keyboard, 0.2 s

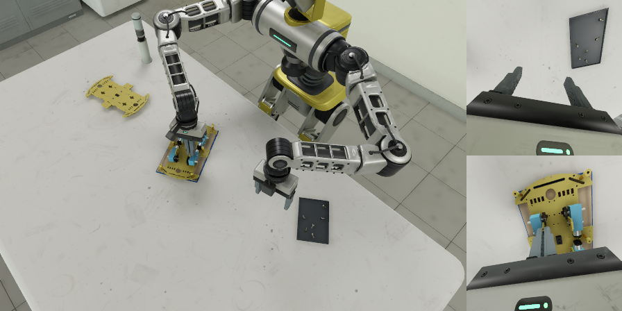R -155 1015 771, 1 99 -17, -96 5 29, 2. L 104 926 537, 0 100 0, 82 -1 -57, 84. Base. Camera 1822, -1 80 60, 100 1 0

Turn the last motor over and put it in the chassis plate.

R> f1 s1 i3 j1 x2
